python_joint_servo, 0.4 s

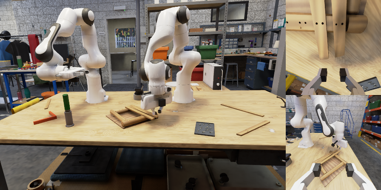R joints -28 0 11 147 76 99 32, 450 -258 295, 1 100 0, 100 -1 0, 50. L joints 39 20 -14 138 12 23 56, 516 166 78, 0 0 -100, -67 74 0, 25. Camera 1460 198 436, -96 -11 -26, -10 99 -4
right.servo_j([-0.489, -0.001, 0.195, 2.571, 1.326, 1.728, 0.557])
right.gripper.move(0.050)
left.servo_j([0.674, 0.343, -0.245, 2.405, 0.212, 0.405, 0.985])
left.gripper.move(0.025)

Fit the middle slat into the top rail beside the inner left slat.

left.servo_j([0.531, 0.285, -0.277, 2.505, 0.216, 0.366, 0.786])
